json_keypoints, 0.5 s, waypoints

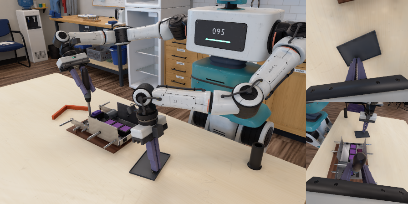R 441 -430 178, 0 65 -76, 100 0 0, 30. L 481 -12 21, -1 17 -98, -100 -5 0, 4. Base. Camera 990 442 577, -67 -61 -42, -67 74 -1
{"right": {"points": [441.6, -508.3, 269.5, 416.3, -430.5, 178.2, 465.9, -430.3, 178.2]}, "left": {"points": [482.2, -32.3, 139.2, 468.6, -12.3, 21.0, 493.0, -11.1, 21.0]}, "base": [0.0, 0.0, 0.000]}

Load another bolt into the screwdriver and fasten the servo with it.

{"right": {"points": [441.4, -508.4, 270.3, 430.9, -430.7, 179.0, 450.9, -430.6, 178.9]}, "left": {"points": [479.6, -48.4, 140.0, 464.8, -28.5, 21.8, 492.0, -27.2, 21.8]}, "base": [-0.2, 0.0, 0.000]}
